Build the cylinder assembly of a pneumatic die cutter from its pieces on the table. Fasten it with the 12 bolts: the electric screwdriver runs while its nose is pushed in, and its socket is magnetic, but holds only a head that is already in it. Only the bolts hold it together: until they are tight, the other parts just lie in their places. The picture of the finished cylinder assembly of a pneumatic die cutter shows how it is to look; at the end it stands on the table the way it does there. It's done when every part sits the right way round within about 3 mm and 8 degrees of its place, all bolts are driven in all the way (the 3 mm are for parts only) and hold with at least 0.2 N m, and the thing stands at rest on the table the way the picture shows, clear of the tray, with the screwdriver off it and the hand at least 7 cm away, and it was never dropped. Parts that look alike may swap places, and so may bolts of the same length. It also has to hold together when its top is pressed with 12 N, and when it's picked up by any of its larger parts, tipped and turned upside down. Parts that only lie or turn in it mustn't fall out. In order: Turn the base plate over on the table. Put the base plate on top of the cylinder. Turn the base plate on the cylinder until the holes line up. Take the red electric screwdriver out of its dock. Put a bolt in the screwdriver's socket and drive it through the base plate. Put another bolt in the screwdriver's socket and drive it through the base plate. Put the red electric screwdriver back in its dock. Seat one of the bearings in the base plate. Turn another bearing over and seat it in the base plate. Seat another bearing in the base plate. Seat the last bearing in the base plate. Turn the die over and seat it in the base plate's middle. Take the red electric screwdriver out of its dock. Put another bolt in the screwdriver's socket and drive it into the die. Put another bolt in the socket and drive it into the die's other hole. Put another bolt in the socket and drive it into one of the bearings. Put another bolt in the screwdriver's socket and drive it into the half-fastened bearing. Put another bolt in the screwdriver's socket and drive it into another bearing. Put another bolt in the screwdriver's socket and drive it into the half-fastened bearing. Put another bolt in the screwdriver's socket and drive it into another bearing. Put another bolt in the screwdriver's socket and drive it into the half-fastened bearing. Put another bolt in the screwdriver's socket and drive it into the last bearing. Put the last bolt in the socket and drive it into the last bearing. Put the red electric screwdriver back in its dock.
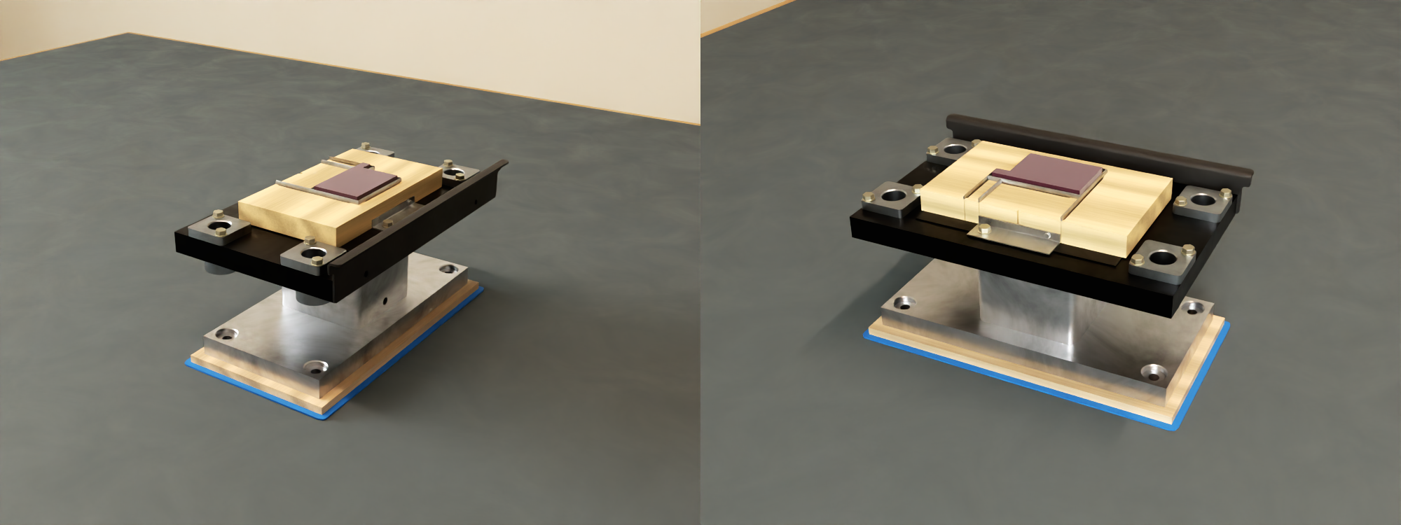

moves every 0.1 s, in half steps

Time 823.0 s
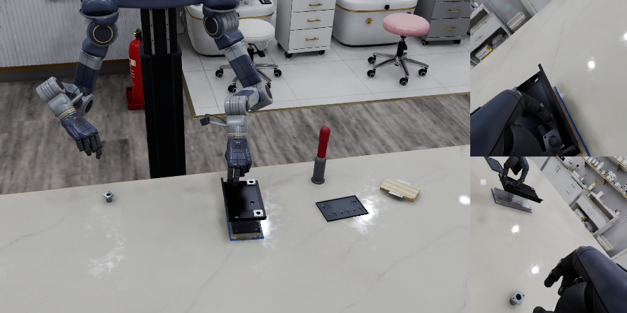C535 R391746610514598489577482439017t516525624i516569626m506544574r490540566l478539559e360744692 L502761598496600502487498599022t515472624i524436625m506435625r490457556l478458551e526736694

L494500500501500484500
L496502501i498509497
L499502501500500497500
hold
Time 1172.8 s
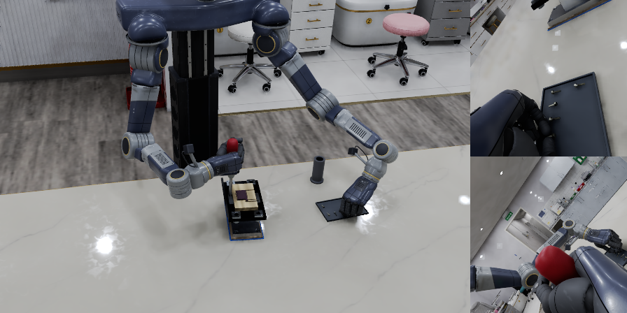C535 R506726600529493595595492470000t535562603i520535571m505536568r491532563l478531560e425746622 L600788589497600497574504567000t517462606i519445607m507456575r490460566l479461559e582730668

Lt500497501i500504501
hold
Ri502510483m500509488 Lt500501500i500499500
Lt501499498i501502498m500500499r500500499l500500499
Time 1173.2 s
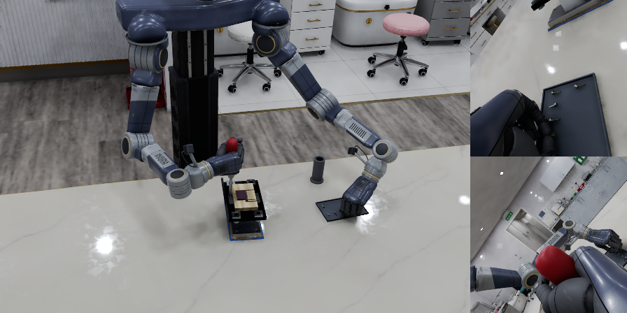C535 R506726600529493595595492471000t535562603i520535571m505536568r491532563l478531560e425746622 L599787589497600497574504567000t517460607i519447608m507456575r490460566l479461559e582730668

Lt501496497i501504497m500500497r500500497l500500497
Rr499512492 Ll501500497
L500502503m500500497r500500497
L501500501m500500497r500500497l501499498
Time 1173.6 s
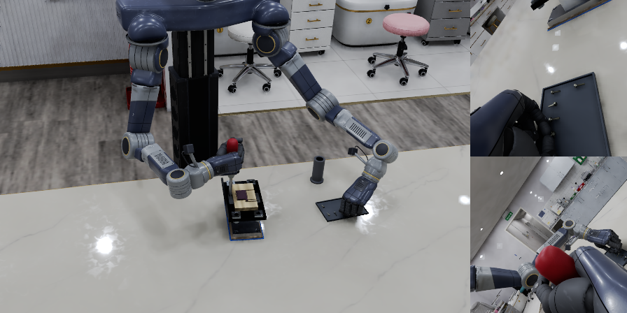C535 R506726600529493595595492470000t535562603i520535571m505536568r491532563l478531560e425746622 L600788589497600497574504567000t518460605i519447607m507456572r490460563l479461557e582730668

L500498500m500500497l500500498
L500494500t500497498i500503499m500500497r500500497l500500498
L500488503t500497499m500500497l500500498
L500484503i500504499m500500497r500499498l500499498
